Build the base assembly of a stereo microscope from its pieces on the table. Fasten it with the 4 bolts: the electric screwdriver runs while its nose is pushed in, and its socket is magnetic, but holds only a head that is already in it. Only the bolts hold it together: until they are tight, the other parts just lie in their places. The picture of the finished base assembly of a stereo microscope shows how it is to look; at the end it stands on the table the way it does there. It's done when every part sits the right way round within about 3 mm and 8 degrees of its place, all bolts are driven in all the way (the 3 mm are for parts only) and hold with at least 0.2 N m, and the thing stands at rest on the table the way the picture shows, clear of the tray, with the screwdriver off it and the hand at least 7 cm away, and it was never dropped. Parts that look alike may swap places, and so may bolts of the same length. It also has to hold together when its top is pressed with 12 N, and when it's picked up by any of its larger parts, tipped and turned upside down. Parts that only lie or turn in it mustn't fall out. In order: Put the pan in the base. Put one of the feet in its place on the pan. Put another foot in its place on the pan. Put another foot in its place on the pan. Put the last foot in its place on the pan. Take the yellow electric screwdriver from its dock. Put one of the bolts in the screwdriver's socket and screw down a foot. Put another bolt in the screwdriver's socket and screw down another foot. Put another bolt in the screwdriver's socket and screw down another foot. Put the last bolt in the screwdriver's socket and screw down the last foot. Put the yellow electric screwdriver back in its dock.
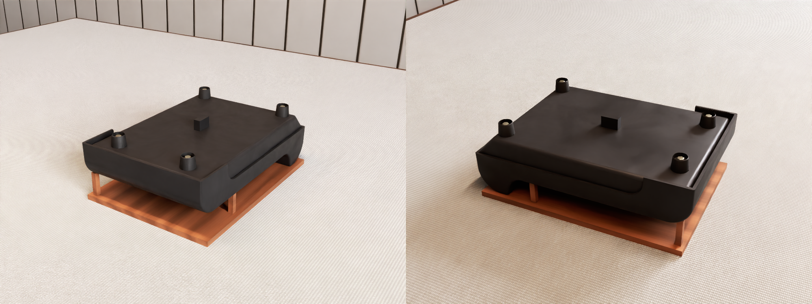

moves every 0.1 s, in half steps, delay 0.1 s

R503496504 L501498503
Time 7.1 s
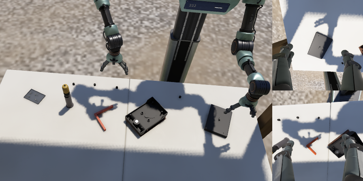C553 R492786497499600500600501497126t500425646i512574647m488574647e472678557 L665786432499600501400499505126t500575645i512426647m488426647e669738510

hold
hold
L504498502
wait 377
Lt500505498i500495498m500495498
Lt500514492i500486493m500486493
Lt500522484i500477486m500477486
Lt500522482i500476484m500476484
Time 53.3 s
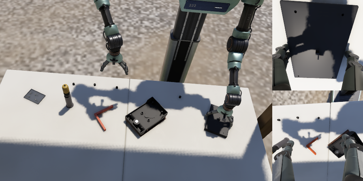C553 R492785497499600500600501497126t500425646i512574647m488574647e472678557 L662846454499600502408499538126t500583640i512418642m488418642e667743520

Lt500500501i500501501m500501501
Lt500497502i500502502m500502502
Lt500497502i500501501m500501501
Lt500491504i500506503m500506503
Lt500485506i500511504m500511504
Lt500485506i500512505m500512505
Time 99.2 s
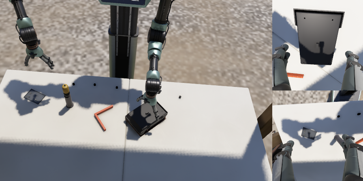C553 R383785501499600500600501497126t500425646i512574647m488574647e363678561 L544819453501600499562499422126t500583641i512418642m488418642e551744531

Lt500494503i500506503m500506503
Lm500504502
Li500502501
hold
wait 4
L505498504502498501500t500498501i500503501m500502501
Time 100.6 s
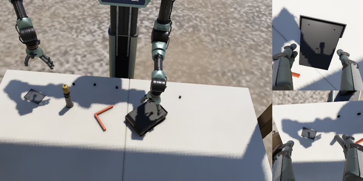C553 R383786501499600500600501497126t500425646i512574647m488574647e363678561 L550819457495600505575507434104t500559650i512438650m488438650e556745532

L559494542522448518500t500489500i500509501m500509501
L558494537522446518500t500487499i500511500m500511500
L558496537522446518500t500496497i500505498m500504498
L555496538522446518500t500490496i500510497m500510497
L552494534520448519500t500494496i500507497m500507497
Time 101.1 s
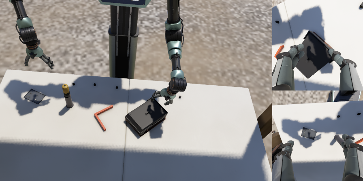C553 R383785501499600500600501497126t500425646i512574647m488574647e363678561 L565818468474595517594530480068t500540649i512455650m488454651e576745534

L553492533520448519500t500485494i500514496m500514496
L552494534522446518500t500510498i500496498m500496498
L550494534522446518500t500513499
L551496536520448519500t500511501i500495500m500495500
L549496535520448519500
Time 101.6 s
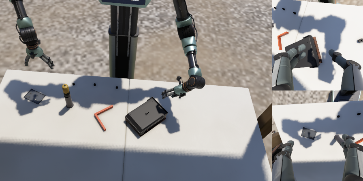C553 R383785501499600500600501497126t500425646i512574647m488574647e363678561 L580816478448584515581544539068t500543645i512458647m488457647e598739542

L549494537521448517500t500495500i500505499m500505499
L552492539522446518500t500495500i500505500
L554492540520446519500t500495500i500505500m500505500
L553494542520446519500t500495500i500505500m500505500
L550494543521448517500t500489500i500511500m500512500
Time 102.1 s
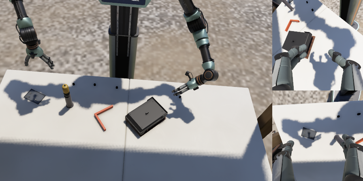C553 R383785501499600500600501497126t500425646i512574647m488574647e363678561 L592815487432573501548543577057t500538646i512463647m488463647e609733550

L555494543521448517500t500494499i500505499m500504499
L553494542519450516500t500487497i500510498m500510498
L551494541517454515500t500479493i500517496m500516496
L541494534514464513500t500480494m500516497
L529496523509476509500t500480493i500518496m500518496
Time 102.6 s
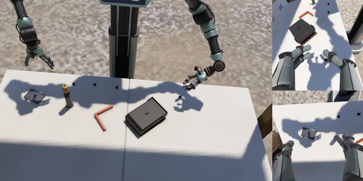C553 R383785501499600500600501497126t500425646i512574647m488574647e363678561 L606813497426564481501530595023t500518642i512478644m488478644e617725560

L515498514505486504500t500485495i500515496m500515496
Lt500490497i500511497m500511497
Lt500516508i500490505m500490505
Lm500487506
hold
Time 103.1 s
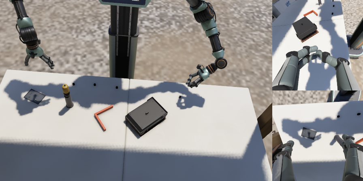C553 R383785501499600500600501497126t500425646i512574647m488574647e363678561 L609813499426562476492527596003t500509641i512489643m488489643e619724563

hold
R501502503e500504500 L499502502
R501514503e500514500 L499514502e500514500
R499528502e500530500 L501528503e500530500
R500542500e500544500 L502542501e502544501
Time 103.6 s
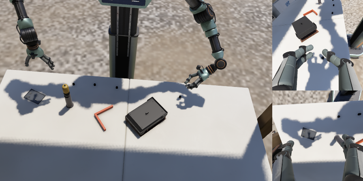C553 R383788501499600500600501497126t500425646i512574647m488574647e363679561 L609815499426562476492527596023t500521645i512480647m488480647e619725562

R500552500e499554497 L500552500e502554501
R500560500e500560496 L499558502e503562504
R500562500e499564493 L501560503e506564505
R501560498e497562487 L502556501e510564507
R504554497e497554483 L502550501e514558512
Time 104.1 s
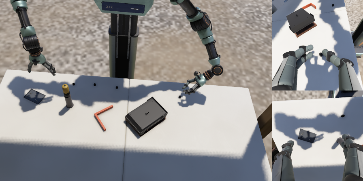C553 R383802501500600497600500497126t500425646i512574647m488574647e363694563 L609830499426563476491527596024t500521645i512480647m488480647e617739561

R504544497e495542478 L500540500e517548515
R502528496e495528478 L500524500e517536515
R502512496e496512480 L502508501e515516514
hold
hold
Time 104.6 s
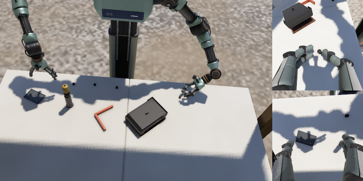C553 R383810501499600500600501497126t500425646i512574647m488574647e363703561 L609838499426563476492527596024t500521645i512480647m488480647e619749563

L499498502500500500500
hold
hold
hold
hold
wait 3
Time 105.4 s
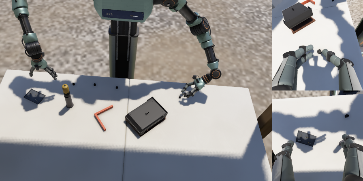C553 R383810501499600500600501497126t500425646i512574647m488574647e363703561 L609838499426563476492527596024t500521645i512480647m488480647e619749563

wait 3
L495508502t500498499i500502499m500502499
L485520499t500496499i500504499m500504499
L480528499i500503499m500503499
L483526498
L486522497t500498500i500502500m500502500
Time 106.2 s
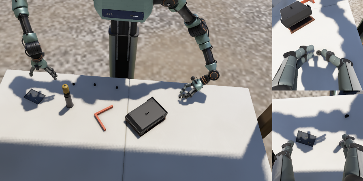C553 R383810501499600500600501497126t500425646i512574647m488574647e363703560 L606841499426563476492527596018t500518645i512483646m488483646e616751561

L492516498
L496512500t500498500m500502500
L499506502i500502500m500502500
L501502503495502497500t500498500
L500502504485504495500i500502500m500502500
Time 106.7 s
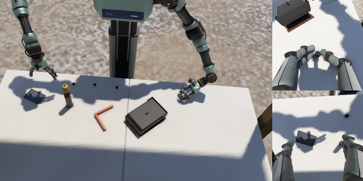C553 R383810501499600500600501497126t500425646i512574647m488574647e363703560 L604846498426563476492527596014t500516644i512485646m488485646e613755558

L500500504483504494500t500498500i500502500
Lm500502500
Lt500498500i500502500
Lm500503500
Lm500503499
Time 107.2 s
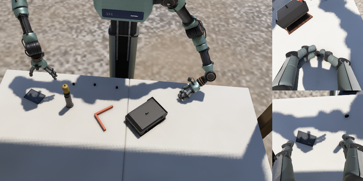C553 R383810501499600500600501497126t500425646i512574647m488574647e363703560 L604846499427563473495535593010t500514644i512487646m488486646e613754561

L500500500i500502500m500504499
Lt500498500
Lm500504499
hold
Lt500497499m500505499
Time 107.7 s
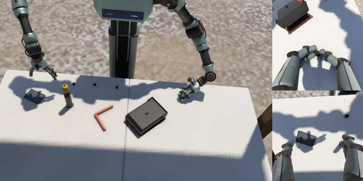C553 R383810501499600500600501497126t500425646i512574647m488574647e363703560 L604846499427563473495535593008t500513645i512490646m488486647e613754561

Li500501500
hold
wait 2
Lm500505498
hold
hold
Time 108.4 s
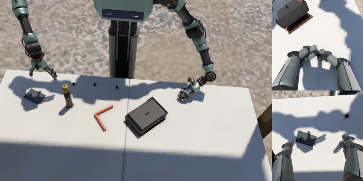C553 R383810501499600500600501497126t500425646i512574647m488574647e363703560 L604846499427563472495535593007t500513645i512491646m488486647e613754561

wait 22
Lm500506498
hold
hold
hold
hold
hold
hold
hold
hold
hold
hold
hold
hold
hold
hold
R502500501
R508506506499504497500
R520516514500508491500
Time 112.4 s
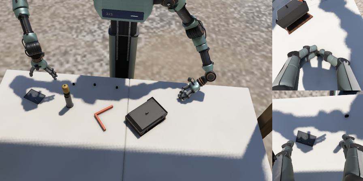C553 R383811501500600499600500496126t500425646i512574647m488574647e363705562 L604846499427563472495535593007t500513645i512491646m488486647e613754561

R530524521500512487500
R540530527499514484500
R545532527499516484500
R546530520499516484500
R541524516499512484500
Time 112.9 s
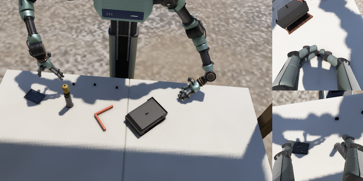C553 R394819507514599498597486483126t500425646i512574647m488574647e367719573 L604846498427563472495535593007t500513645i512491646m488486647e613754561

R528514511499508488500
R514508507 Lt500498500
hold
hold
hold
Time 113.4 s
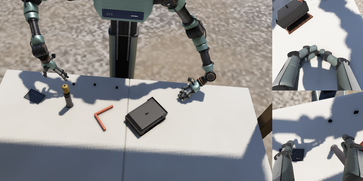C553 R398821509519598497596481480126t500425646i512574647m488574647e369722576 L604846499427563472495535593007t500513645i512491646m488486647e613754561

hold
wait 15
R504496500500502500500t500502501i500499501m500499501 L500496500
R510494498502508496500t500506502i500496501m500496501 L500486500
R520490496504516493500t500512504i500490503m500490503 L495470497504498502500
R532482494503526488500t500522505i500483504m500483504 L479454492513492506500
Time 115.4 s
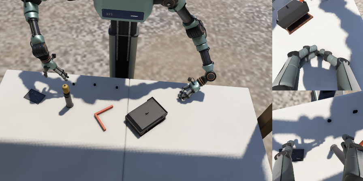C553 R400821508521598497595479475126t500428647i512572648m488572648e369723576 L604844498427563473495535594008t500514646i512491646m488487647e615752563

R547474490506536483500t500520504i500484504m500484504 L460446482524482514500
R555472487508542479500t500523502i500483503m500483503 L444450473535474519500
R561470485509546478500t500510500i500491501m500491501 L436454466542470523500m500505498
R561468485509548478500t500512499i500490500m500490500 L434456461547468523500
R557470488511548478500t500503498i500496499m500496499 L438460463547466523500
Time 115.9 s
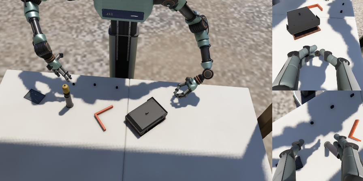C553 R412814505534594494577468445080t500455651i512551652m488551652e369722575 L592832493424560475475509596008t500514646i512491646m488487647e618749567

R556472490511548478500t500510497i500490498m500490498 L440462464546466525500
R560472487509548478500t500505496i500494497m500494497 L439462466546466525500
R561474485510548476500t500512495i500489496m500489496 L437462465547466523500
R562474479512548475500t500491497i500502497m500502497 L435464464548466524500
R562474475514546476500t500483499i500511498m500511498 L435468464548468526500t500497498
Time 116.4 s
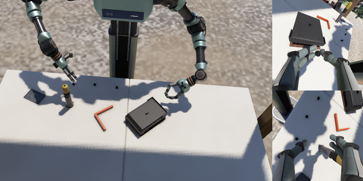C553 R429807501548586484537463415058t500465647i512540649m488540649e370724577 L575821482420554475450461577008t500514646i512491646m488487647e615752567

R567474468515544474500t500490500i500504499m500504499 L432470462548468526500
R568478462516542472500t500493499i500505499m500505499 L434472463547468523500
R569480454518540469500t500504499i500498499m500498499 L431472464548468524500
R569482449519538469500t500511499i500492500m500492500 L431472464548468526500t500497499
R566484448522536469500t500519498i500486499m500486499 L432476462548470526500
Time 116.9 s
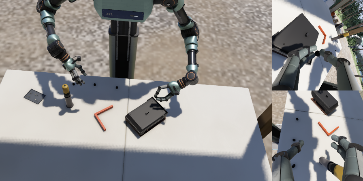C553 R447801491560575474491474404074t500454645i512545647m488545647e388748582 L556813472416547473446423535008t500514645i512491646m488487646e605760563

R563486444523534467500t500527494i500478497m500478497 L430476461549470526500
R563488440521532466500t500522495i500481497m500481497 L428478460549470526500
R559488440520528468500t500493502i500502501m500502501 L433480465548472526500
R557490439521526466500t500489504i500505502m500505502 L435482468548472526500
R555494438521524466500 L438486467548472526500
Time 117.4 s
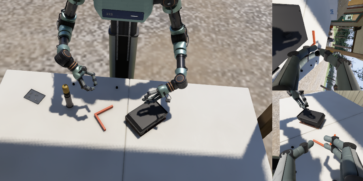C553 R465797474573561467458502409027t500480641i512524645m488524645e415768573 L537807461413539469465408482008t500514645i512491646m488487646e590768557

R554494435521524466500t500500501i500498500m500498500 L437490465548474526500
R557496434519522465500i500497500m500497500 L437490465547474527500
R557498434519522465500t500504500i500495500m500495500 L434488466549472528500
R557496434521524466500t500505500i500496500m500496500 L432488467549472526500
R551496441520522468500i500495500m500495500 L435486468546474525500
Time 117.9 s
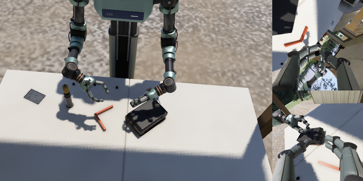C553 R482796454583540460445539426038t500472645i512527646m488527646e438773556 L518804449413532462502425434008t500514645i512491646m488487646e569773550

R546498447516520472500t500504500i500495500m500495500 L441488471540476524500
R538498459513516478500t500504500 L451490474533482519500
R524496474509510487500t500501500i500499500m500499500 L469492482522488511500
R513496486504506493500t500509497i500494498m500494498 L484494492513492506500
Rt500517494i500487496m500487496
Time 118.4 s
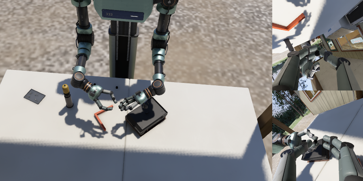C553 R492795442584528453446559440028t500477645i512522646m488522646e446773550 L505801442415530457524449417008t500514645i512491646m488487646e559773546

R501498503500500500500t500519492i500485495m500485495 L499498502
Rt500513495i500489497m500489497
Rt500488505i500508503m500508503
hold
B500503500
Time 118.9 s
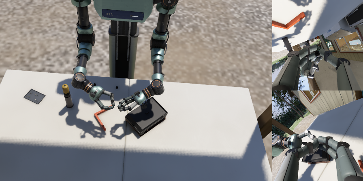C553 R493795441583528452446560441000t500494639i512509643m488509643e447773549 L504801441415530456526452416008t500514645i512491646m488487646e558773546

Rt500494502 B500511500
B500522500
B500533500
R513496502 B500543500
B500552500
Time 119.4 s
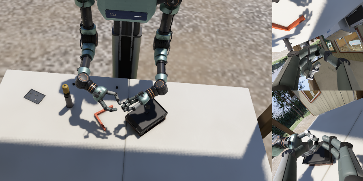C553 R500795441584527452447560441024t500479645i512520646m488520646e455773549 L512801441416531456526452416008t500514645i512491646m488487646e567773546

B500557500
B501562500
B501566500
B500566500
B500565500
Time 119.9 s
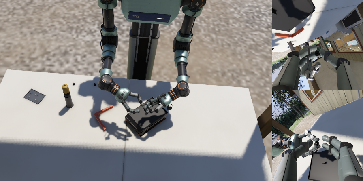C553 R533795440584528452446560441024t500479645i512520646m488520646e487773547 L545801440415530456526452416008t500514645i512491646m488487646e598773544

B500563500
B500559500
B500552500
B500543499
B500531500
